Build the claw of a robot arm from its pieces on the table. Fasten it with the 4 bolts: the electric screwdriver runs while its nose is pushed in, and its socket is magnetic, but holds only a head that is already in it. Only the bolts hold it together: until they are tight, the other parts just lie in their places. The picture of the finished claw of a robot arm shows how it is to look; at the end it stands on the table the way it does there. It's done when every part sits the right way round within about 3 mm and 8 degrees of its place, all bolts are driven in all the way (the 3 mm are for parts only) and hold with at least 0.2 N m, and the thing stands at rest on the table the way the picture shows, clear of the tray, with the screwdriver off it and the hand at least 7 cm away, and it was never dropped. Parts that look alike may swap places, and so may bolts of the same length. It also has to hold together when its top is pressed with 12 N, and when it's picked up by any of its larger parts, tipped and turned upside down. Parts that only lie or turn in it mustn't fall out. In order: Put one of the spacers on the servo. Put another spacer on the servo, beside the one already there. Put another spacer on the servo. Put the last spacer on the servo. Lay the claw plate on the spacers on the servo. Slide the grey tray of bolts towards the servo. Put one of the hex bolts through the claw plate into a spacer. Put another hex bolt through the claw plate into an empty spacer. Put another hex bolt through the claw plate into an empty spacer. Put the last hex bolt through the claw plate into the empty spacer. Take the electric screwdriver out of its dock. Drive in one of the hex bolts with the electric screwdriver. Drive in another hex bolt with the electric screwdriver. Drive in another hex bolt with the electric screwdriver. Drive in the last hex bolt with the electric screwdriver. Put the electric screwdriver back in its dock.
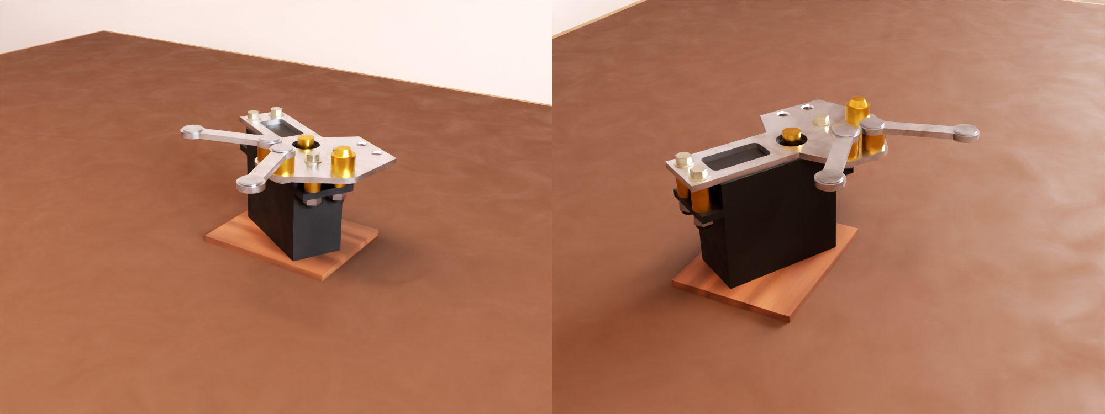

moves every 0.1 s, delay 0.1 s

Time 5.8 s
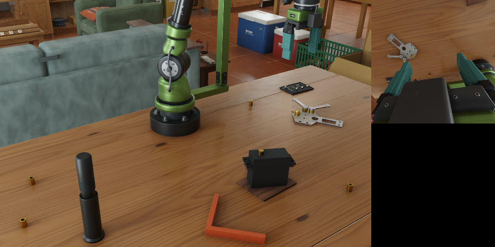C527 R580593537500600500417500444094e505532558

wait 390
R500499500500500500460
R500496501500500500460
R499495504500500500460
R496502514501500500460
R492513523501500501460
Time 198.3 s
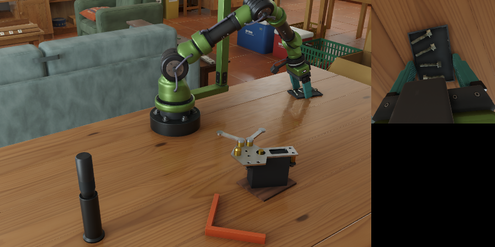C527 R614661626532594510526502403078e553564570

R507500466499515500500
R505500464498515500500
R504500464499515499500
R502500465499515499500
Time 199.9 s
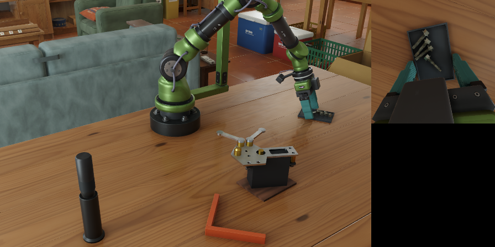C527 R609661580531594485453502412078e543552561

R492500484499508501500
R493498488499506501500
R494498490
R497498494499503501500
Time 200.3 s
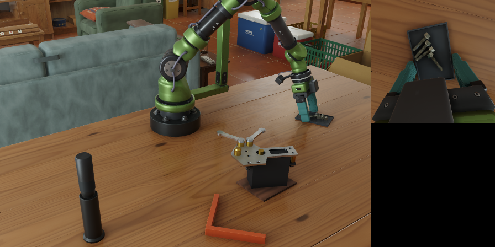C527 R606661575529594483446502416078e542550560

hold
hold
hold
Re494495533
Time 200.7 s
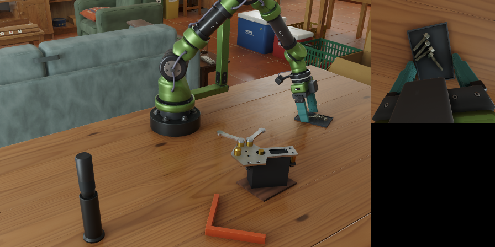C527 R606661575529594482445501416078e542550560

hold
hold
hold
hold
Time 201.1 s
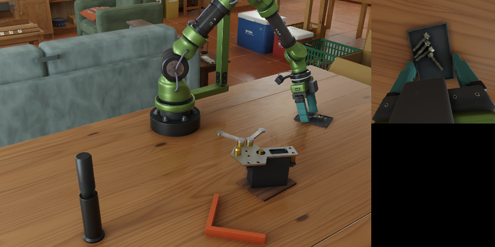C527 R606661575528594482445501416078e540549568

hold
hold
hold
hold
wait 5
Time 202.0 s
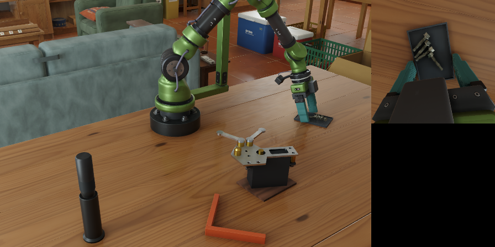C527 R606661574528594482445501416078e540549568

hold
hold
hold
hold
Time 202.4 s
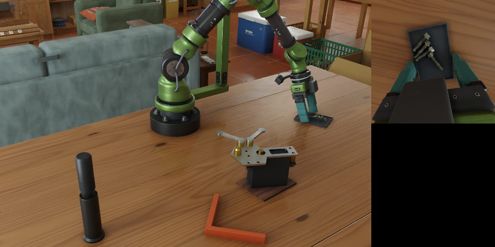C527 R606661574528594482445501417078e540549568

hold
hold
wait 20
R501502499500501500514
R501502499500501500510
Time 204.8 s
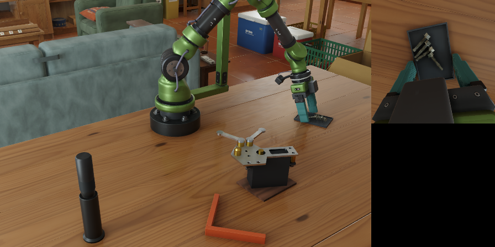C527 R606661574528594482445501417078e540549568

hold
hold
hold
hold
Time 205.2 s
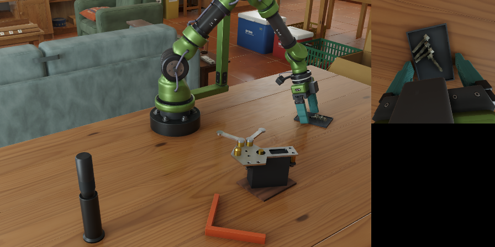C527 R606661574528594482444500417088e540549568

hold
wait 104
R500497500e499499495
R500493500
R500486499e493494490
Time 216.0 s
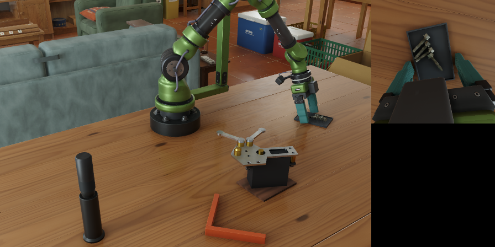C527 R606660574528594482444500417088e540549567

R499479500500502500500e491492487
R501479499502507501500
R503484498504512502460e498498489
R504491496505515503460
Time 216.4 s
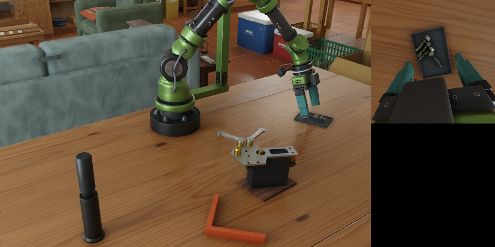C527 R606651574525595482436502423088e537547562

R505495493505516503460
R506497493505516503500
R507497493505516503500
R508498493506517503500
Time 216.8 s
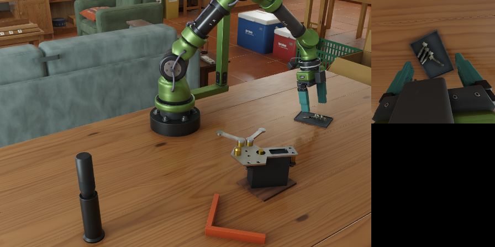C527 R609649571517597484421504439088e540549559

R508499493506517502460
R507499493505516502460
R507500493505516503460
R507501493505516503500
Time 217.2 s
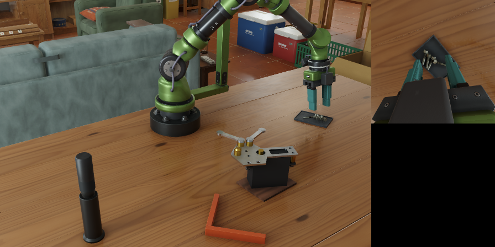C527 R612649568509599489408504462038e543552557

R507501493505516503500
R508502493505516503500
R508504493505516503500
R507506495504514502500
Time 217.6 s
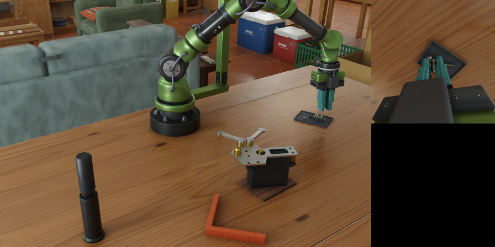C527 R616650565502600495401502486015e547557555

R505508497504511501500
R503509498503507501500
R501510498
R500507500
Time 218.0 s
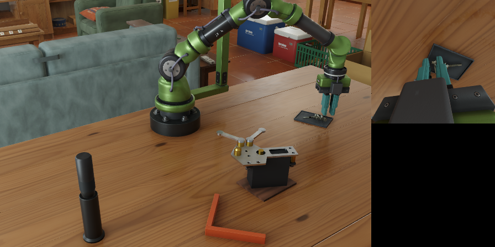C527 R617653563499600500400499500015e550560554

R500503500
hold
hold
hold
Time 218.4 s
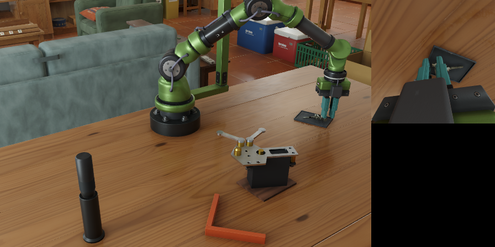C527 R617655563500600500400500500015e550560554

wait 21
R500501500
R500503501
R500505501
R500505501500501499500
R500506501
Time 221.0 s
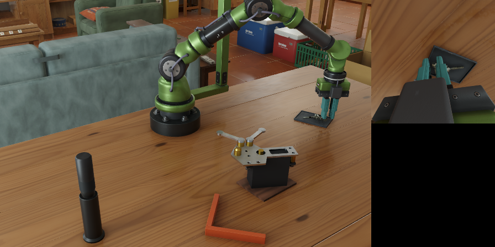C527 R617656564500600500400500500015e550561554

R500506501
R500506500
R500506500
R500505500
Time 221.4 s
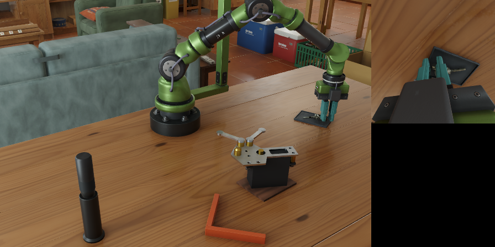C527 R617659564500600500400500501015e551562554

R500505500
hold
R500501500
hold
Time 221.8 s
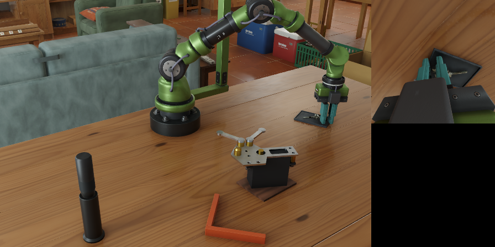C527 R617660564501600500400501501015e552562554

hold
Re500498508
hold
hold
hold
